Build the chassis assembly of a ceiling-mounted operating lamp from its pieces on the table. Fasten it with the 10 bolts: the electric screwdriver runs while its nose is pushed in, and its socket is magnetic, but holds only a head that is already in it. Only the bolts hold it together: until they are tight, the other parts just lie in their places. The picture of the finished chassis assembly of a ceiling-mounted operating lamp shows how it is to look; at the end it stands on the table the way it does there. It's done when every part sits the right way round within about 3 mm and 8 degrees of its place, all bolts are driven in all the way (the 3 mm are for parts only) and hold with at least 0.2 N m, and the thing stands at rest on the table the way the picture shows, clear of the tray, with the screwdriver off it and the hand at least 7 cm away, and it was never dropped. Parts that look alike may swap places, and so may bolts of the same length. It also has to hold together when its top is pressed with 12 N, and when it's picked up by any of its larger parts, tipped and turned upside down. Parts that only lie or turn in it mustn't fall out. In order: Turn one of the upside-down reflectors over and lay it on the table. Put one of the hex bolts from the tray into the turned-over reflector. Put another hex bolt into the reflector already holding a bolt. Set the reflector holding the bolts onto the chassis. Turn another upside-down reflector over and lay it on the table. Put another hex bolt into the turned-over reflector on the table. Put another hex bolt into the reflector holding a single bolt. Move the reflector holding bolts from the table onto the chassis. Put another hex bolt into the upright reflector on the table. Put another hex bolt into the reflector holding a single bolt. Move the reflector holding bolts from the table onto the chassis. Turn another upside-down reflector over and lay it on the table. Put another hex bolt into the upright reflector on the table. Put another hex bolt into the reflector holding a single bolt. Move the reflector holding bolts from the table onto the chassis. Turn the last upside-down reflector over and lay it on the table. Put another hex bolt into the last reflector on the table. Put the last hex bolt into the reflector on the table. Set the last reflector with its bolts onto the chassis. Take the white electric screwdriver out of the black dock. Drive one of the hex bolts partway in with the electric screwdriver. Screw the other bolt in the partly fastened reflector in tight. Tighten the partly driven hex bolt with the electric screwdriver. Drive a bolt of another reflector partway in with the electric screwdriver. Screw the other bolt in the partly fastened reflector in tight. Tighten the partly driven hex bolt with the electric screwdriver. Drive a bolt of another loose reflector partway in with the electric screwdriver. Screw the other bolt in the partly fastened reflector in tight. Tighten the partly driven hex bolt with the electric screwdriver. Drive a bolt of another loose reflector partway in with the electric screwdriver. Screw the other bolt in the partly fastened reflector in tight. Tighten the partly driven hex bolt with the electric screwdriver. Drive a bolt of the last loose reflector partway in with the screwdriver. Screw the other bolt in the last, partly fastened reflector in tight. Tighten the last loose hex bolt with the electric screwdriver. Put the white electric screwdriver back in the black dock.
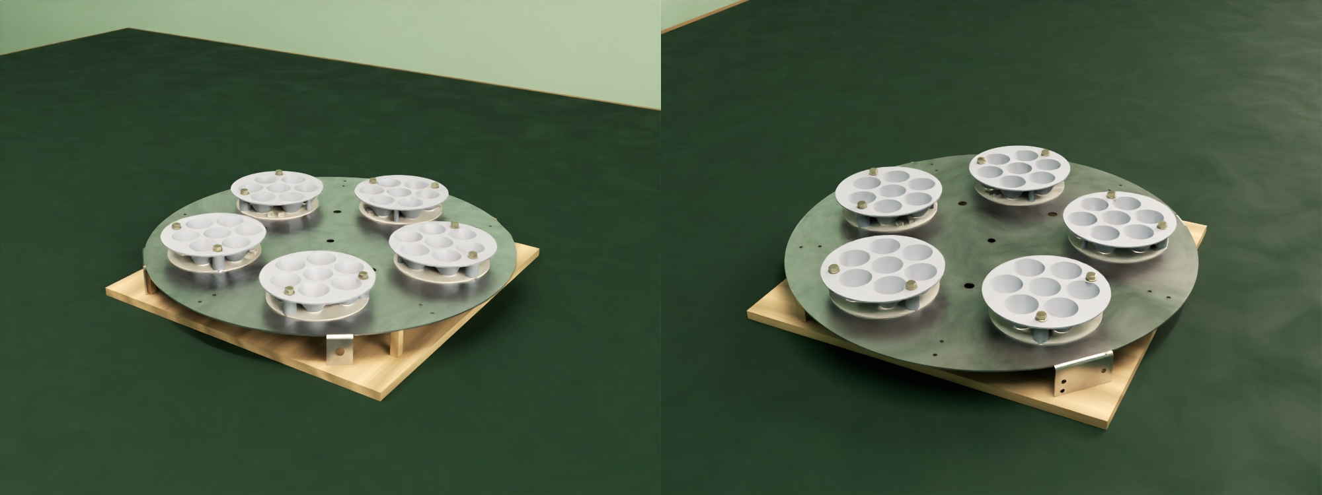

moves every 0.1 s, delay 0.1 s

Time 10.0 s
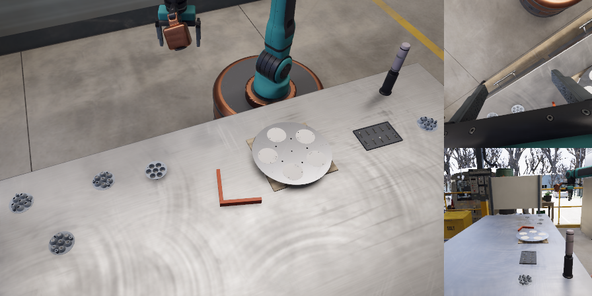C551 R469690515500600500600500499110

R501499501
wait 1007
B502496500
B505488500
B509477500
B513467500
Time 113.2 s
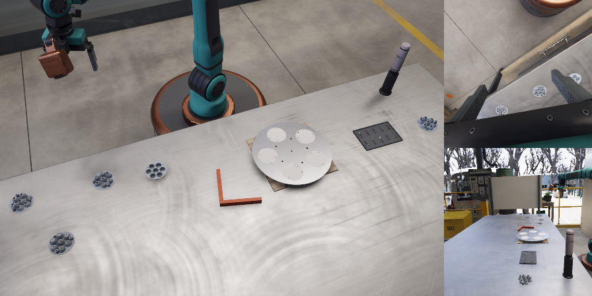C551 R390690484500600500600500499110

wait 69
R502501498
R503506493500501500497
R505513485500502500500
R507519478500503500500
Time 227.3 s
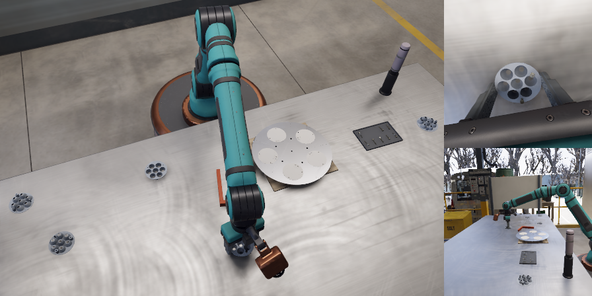C551 R518757370500600499588500548074

hold
hold
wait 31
R499493501
R500486501
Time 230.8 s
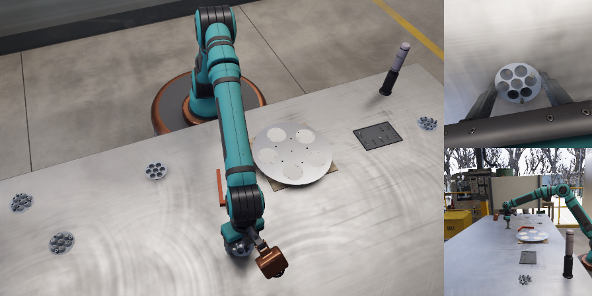C551 R518757370500600499588500548074

R502475503
R506467507
R516466518500499500500
R527470531500498500500
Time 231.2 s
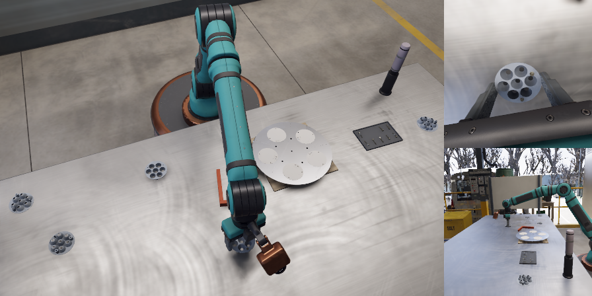C551 R519749371500600499588500548074

R536479542500497500500
R541487547500497500500
R541493549500497500500
R542494550500497499500
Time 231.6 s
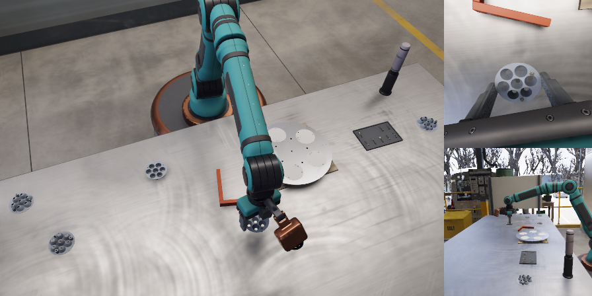C551 R530742383500600498587501550074

R542494550500497499500
R542494549500497499500
R542494549500497500500
R541494549500497499500
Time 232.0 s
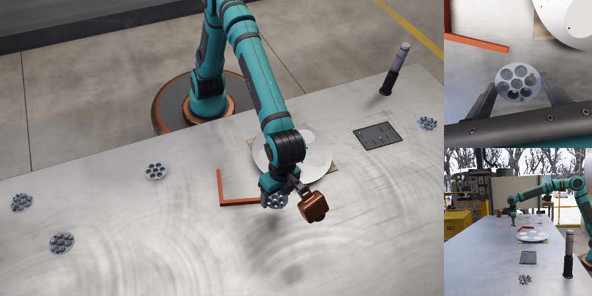C551 R547740403500600498584501554074

R541494549500497499500
R541493549
R541493549500497500500
R541493549
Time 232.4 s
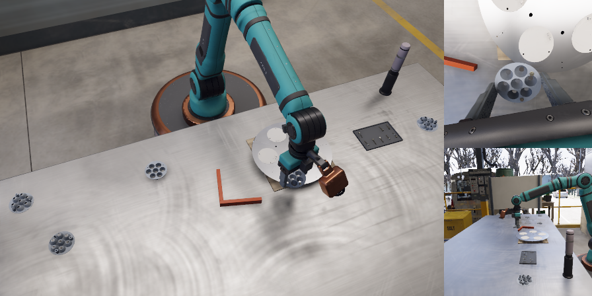C551 R562739420500600498582501557074

R541494548501497499500
R541495548501497499500
R536502542
R529511535500498500500
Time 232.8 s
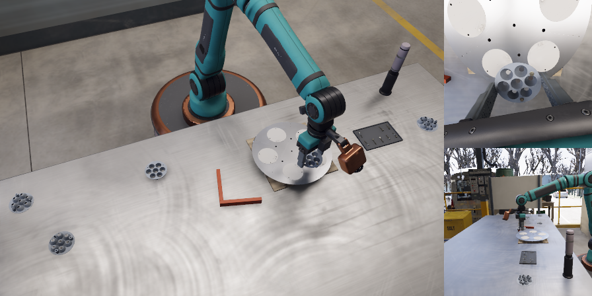C551 R577737437501600498580501560074

R518520522
R508523511500499499500
R502518504
R499511501
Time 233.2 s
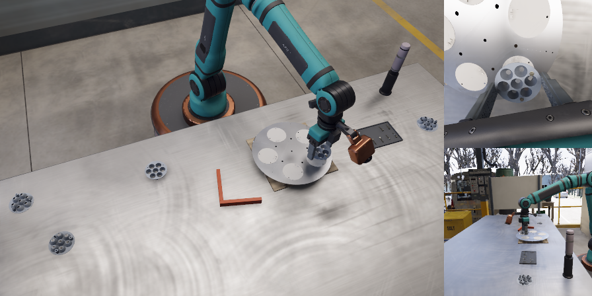C551 R583744444501600498579501561074

R499504501
R499502501
hold
hold
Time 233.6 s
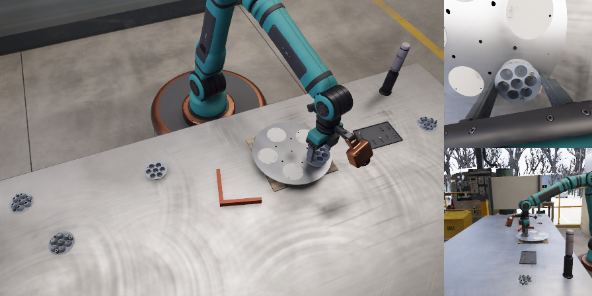C551 R583747445501600498579500561074

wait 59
R499499501
R498500501499500501500
R497502501499500502500
R498502501499500502500
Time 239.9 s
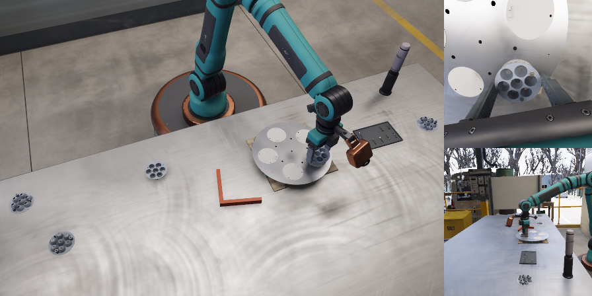C551 R583747445500600497579501561074

R499502501
hold
R499500501
R499500501
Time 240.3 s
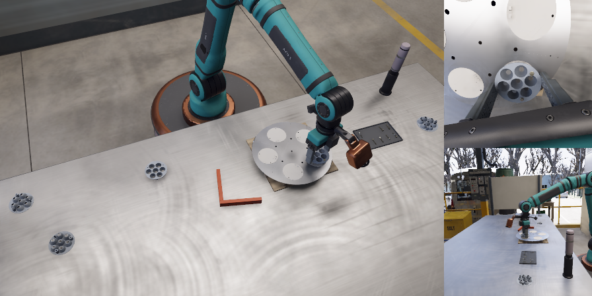C551 R583748445499600497579503561074

R499501501
R499502501
R499503501
R499503501
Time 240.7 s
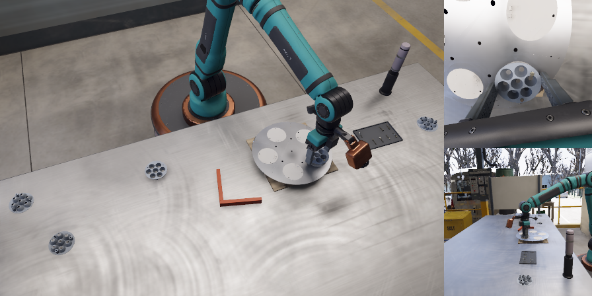C551 R583749445499600497579503561074

R499503501
hold
hold
hold
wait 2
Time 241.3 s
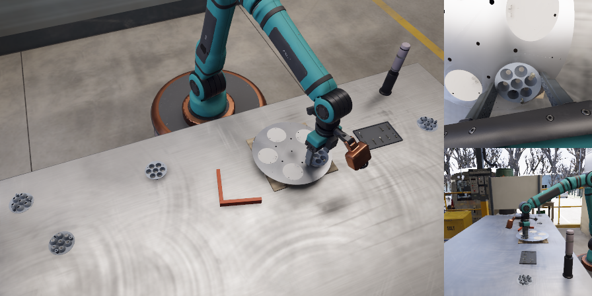C551 R583750445499600497579502561074

hold
hold
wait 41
R500499501500500500514
R500499501500500500510
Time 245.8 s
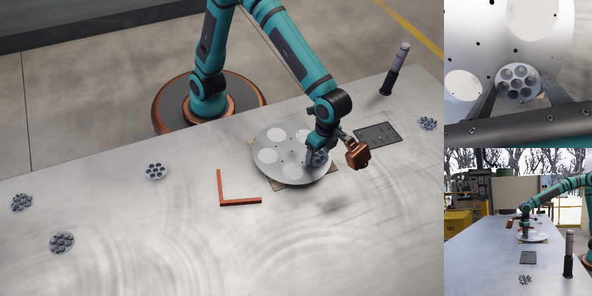C551 R583750445499600497579502561082

hold
hold
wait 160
R499497501
R499491501
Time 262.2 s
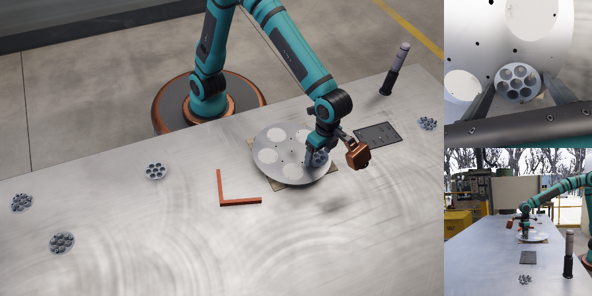C551 R583751445499600497579502561084

R501484501
R505474503
R513470506
R529476514
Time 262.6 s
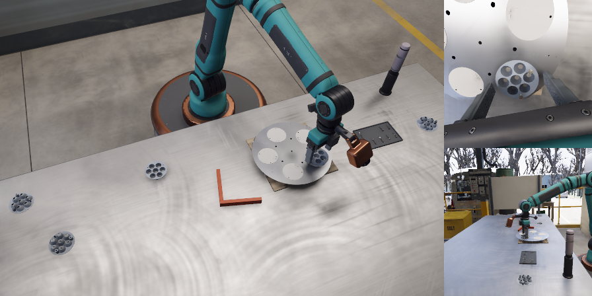C551 R584745445499600497579502561084

R545486520500500500504
R556495524
R559498525
R559499525501501499500
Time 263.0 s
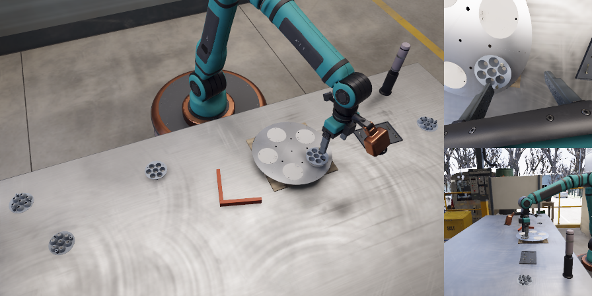C551 R600740452499600497579503561088

R558498525
R559499525
R559499525500500499503
R559500526
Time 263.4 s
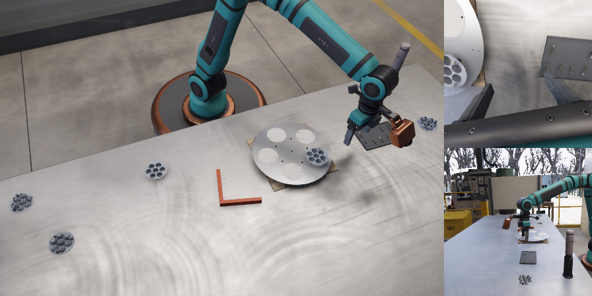C551 R621740461499600498580502560088

R559499526501500499497
R559499526
R559499526
R559499525
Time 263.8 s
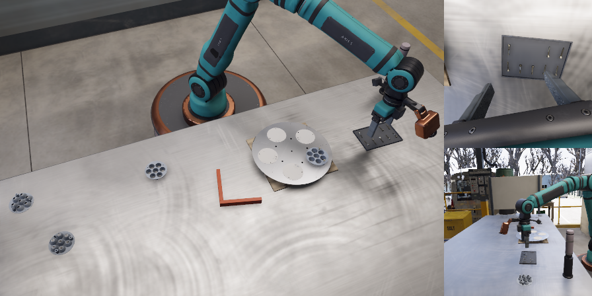C551 R640740469499600498580501560088

R559499525
R559499525500501499500
R559499525
R559499525501501499505
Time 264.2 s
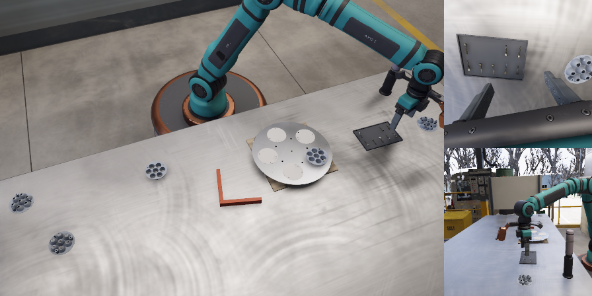C551 R664741479500600498580501560088

R558499525
R555500523
R549502522
R539508517
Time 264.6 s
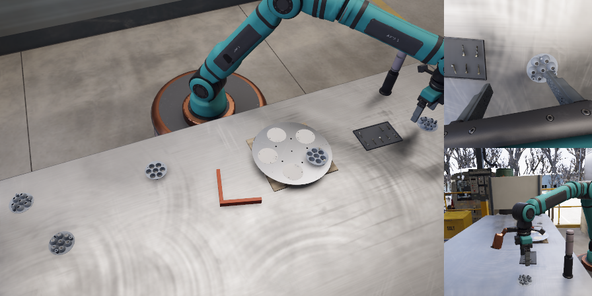C551 R685741487500600499580500559093

R527513512
R515514507
R506512504500500499503
R501506501
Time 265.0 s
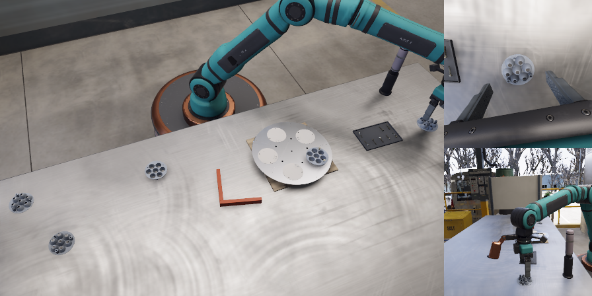C551 R694746491500600499580500559093

R499502501500500499496
hold
hold
hold
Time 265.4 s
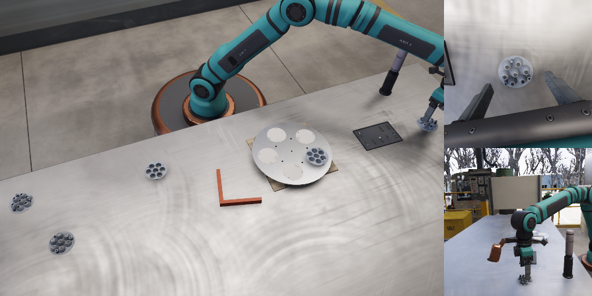C551 R695747491501600500580499559090

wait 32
R499500500500500500497
R498506499
R497514498500500500496
R497521498
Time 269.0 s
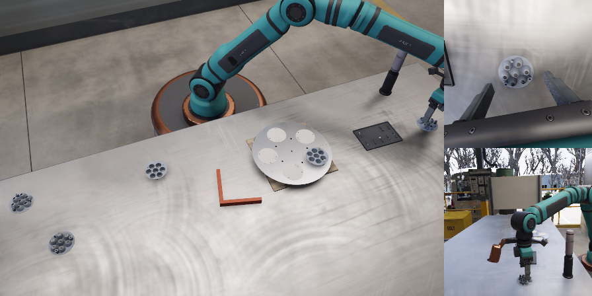C551 R694749491501600500580499559085

R497523499
R498519500
R499512501
R499505501
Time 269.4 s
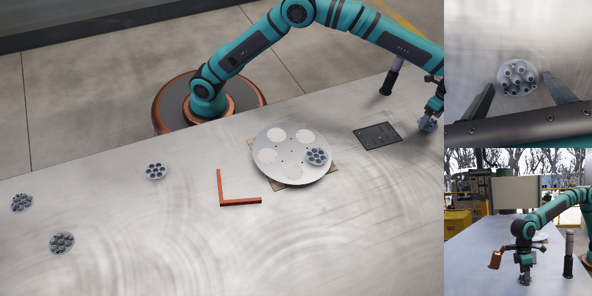C551 R694756490501600500580500559085

hold
R499499501
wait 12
R499501501
R499504501
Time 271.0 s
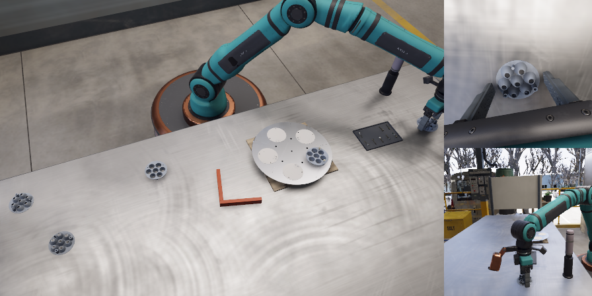C551 R694758490501600500580500559085

R499506501
R500506500
R500507500
hold
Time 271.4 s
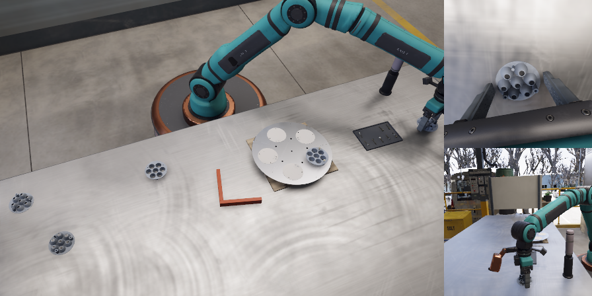C551 R694759490501600500580500560084

hold
hold
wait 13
R500507500500500499491
hold
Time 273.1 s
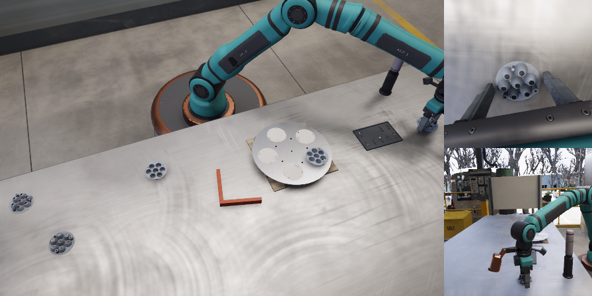C551 R694759490500600500580500560084

hold
hold
R499507500500500499495
hold
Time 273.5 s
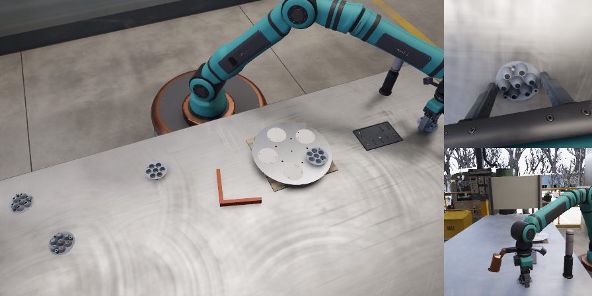C551 R694759490500600500580500559074

hold
hold
R499507500500500499494
hold
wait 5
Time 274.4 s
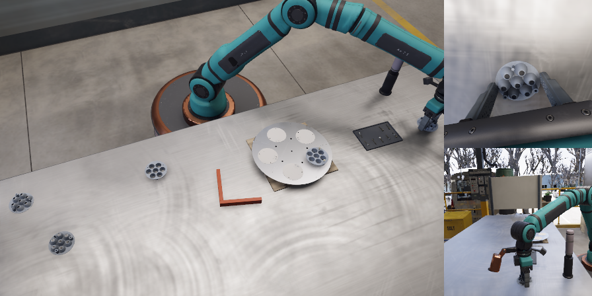C551 R694759490500600500580500559074

hold
hold
hold
hold
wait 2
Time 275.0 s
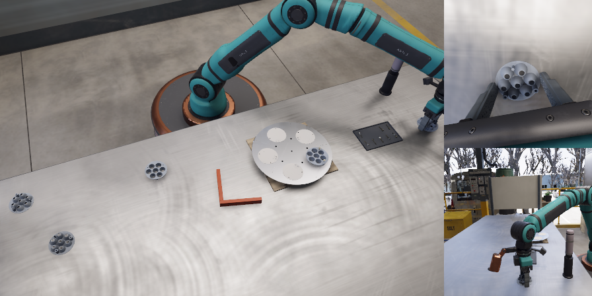C551 R694759490500600500580500559074

hold
hold
hold
hold
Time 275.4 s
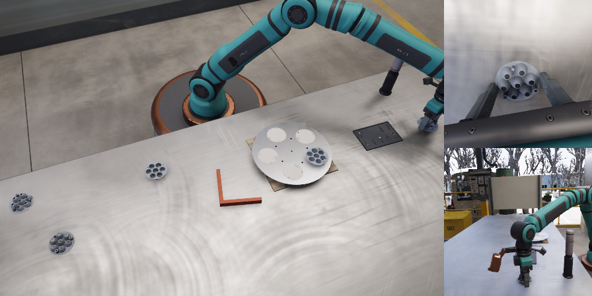C551 R694759490500600500580500559074

hold
hold
hold
hold
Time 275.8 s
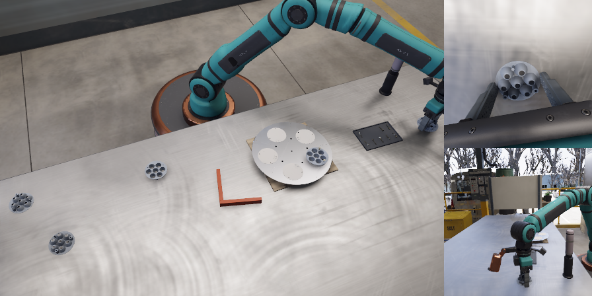C551 R694759490500600500580500560074

hold
hold
hold
hold
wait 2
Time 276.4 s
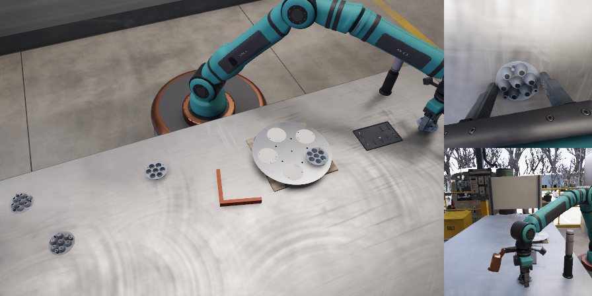C551 R694759490501600500580500560074

hold
hold
hold
hold
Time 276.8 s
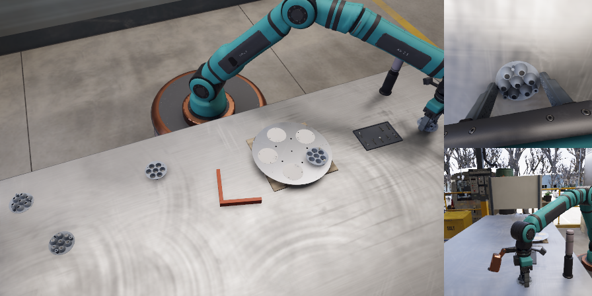C551 R694759490500600500580500560074

hold
hold
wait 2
R499506502
R499498501500500500500
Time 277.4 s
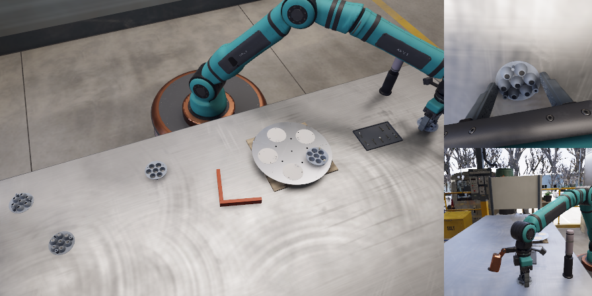C551 R694759490500600500580500559074

R499487501
R494475498500502500500
R487465495500505500500
R474468489500509500500
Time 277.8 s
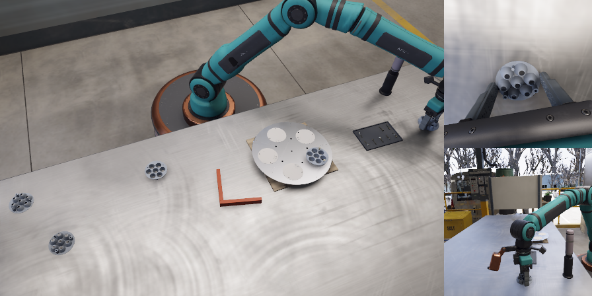C551 R693754490500600500581500559074

R462476483500513500500
R453484479500515500500
R450489477500516500500
R449491478499517500500
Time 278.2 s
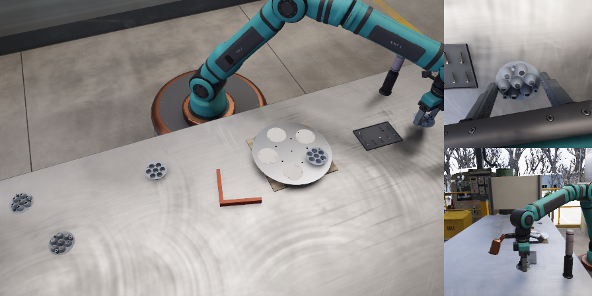C551 R680746483501600500589499545074

R449491478499517501500
R448490477499517501500
R449491477500517501500
R449491477500517500500
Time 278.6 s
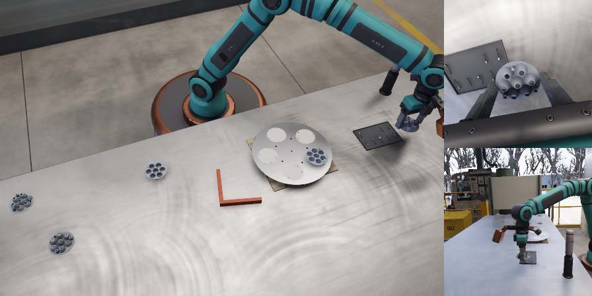C551 R662744475500600500597500525074

R449491478500517500500
R449491478500517500500
R449491477499517501500
R449492477499517501500
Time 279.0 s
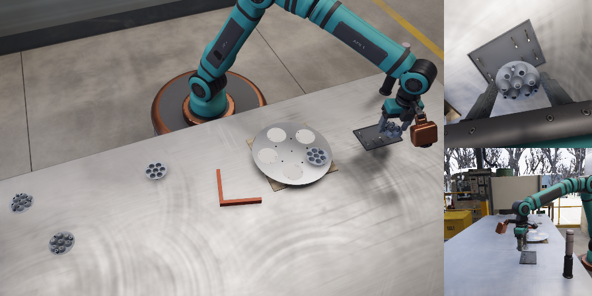C551 R644741466501600500600499504074

R449492477499517501500
R448494477500517500500
R449494477500517500500
R449495477500517500500
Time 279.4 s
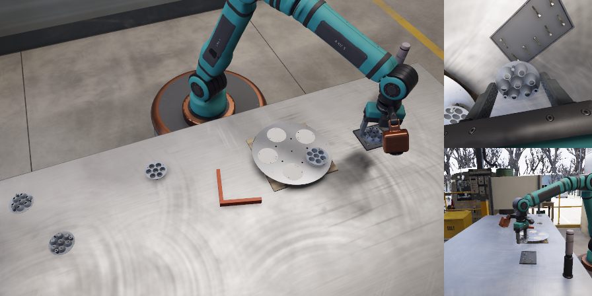C551 R626739458501600500598499482074

R450495477499517501500
R449496477499517501500
R449496477499517501500
R449497477500517500500
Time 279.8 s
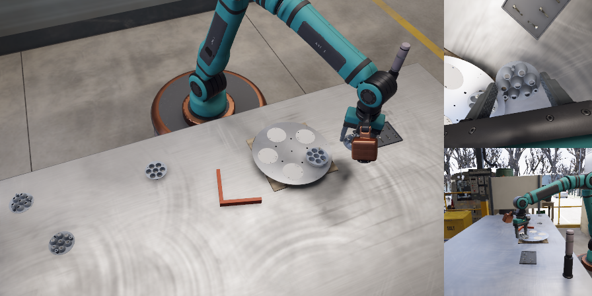C551 R608738449501600500592499462074

R449499477500517500500
R449500477500517500500
R449500477500517501500
R449500477499517501500
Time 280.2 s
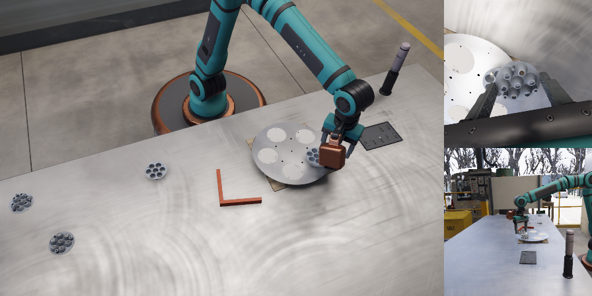C551 R590738440501600500582499443074

R449501477499517501500
R448502477499517501500
R449503477500517500500
R449504476500516500500
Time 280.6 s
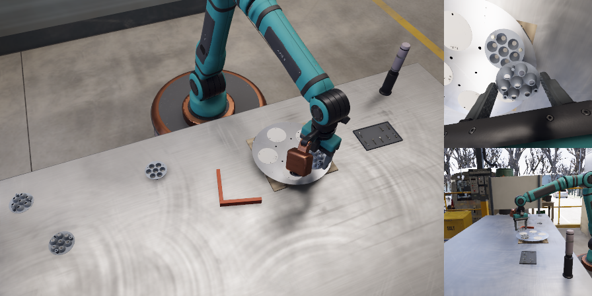C551 R572739432500600499568499427074

R449504476500516500500
R449504477500517501500
R450504478499517501500
R450505478499517501500
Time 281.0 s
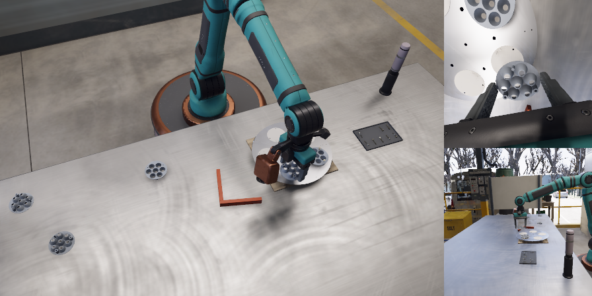C551 R554741423501600500551499414074

R449505477500517501500
R449505476500517500500
R449505476500517500500
R451505478499516501500
